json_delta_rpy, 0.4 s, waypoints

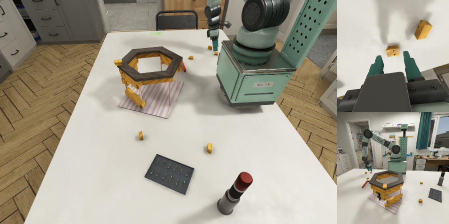R 8 -444 52, -25 8 -97, -32 -95 0, 47. Camera 395 648 584, -4 -70 -72, -100 7 -1

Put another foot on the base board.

{"arm": {"position": {"x": -9.0, "y": 4.8, "z": -34.1}, "rotation": {"roll": -0.1, "pitch": 0.0, "yaw": -0.5}}}
